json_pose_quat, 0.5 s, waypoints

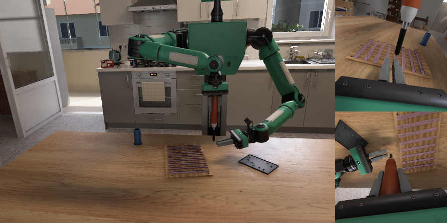R 529 -12 251, -2 0 -100, 21 -98 0, 29. L 532 16 79, 29 -95 -16, -95 -30 3, 7. Base. Camera 1617 -32 606, -93 -17 -32, -17 99 -4
{"right": {"position": [0.529, -0.012, 0.251], "rotation": [0.000, -0.994, -0.105, 0.008], "gripper": 0.029}, "left": {"position": [0.532, 0.016, 0.079], "rotation": [0.395, 0.618, -0.443, 0.516], "gripper": 0.007}, "base": [0.000, 0.000, 0.000]}

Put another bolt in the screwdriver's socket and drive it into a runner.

{"right": {"position": [0.477, -0.072, 0.218], "rotation": [0.000, -0.994, -0.105, 0.011], "gripper": 0.000}, "left": {"position": [0.530, 0.048, 0.080], "rotation": [0.378, 0.790, -0.353, 0.330], "gripper": 0.008}}
